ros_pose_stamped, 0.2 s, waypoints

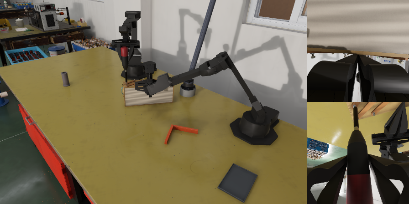R 362 -153 272, 51 55 -66, -73 69 1, 36. L 276 -64 135, -56 -77 -31, 81 -59 -1, 0. Camera 1002 781 664, -58 -64 -50, -74 67 1
right_pose: {position: {x: 0.3623, y: -0.1534, z: 0.2720}, orientation: {x: -0.358, y: 0.838, z: 0.166, w: 0.377}}
right_gripper: {position: 0.0360}
left_pose: {position: {x: 0.2764, y: -0.0641, z: 0.1346}, orientation: {x: 0.720, y: 0.368, z: -0.526, w: 0.263}}
left_gripper: {position: 0.0000}

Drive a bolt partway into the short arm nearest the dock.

right_gripper: {position: 0.0260}
left_pose: {position: {x: 0.2763, y: -0.0641, z: 0.1346}, orientation: {x: 0.720, y: 0.368, z: -0.526, w: 0.263}}
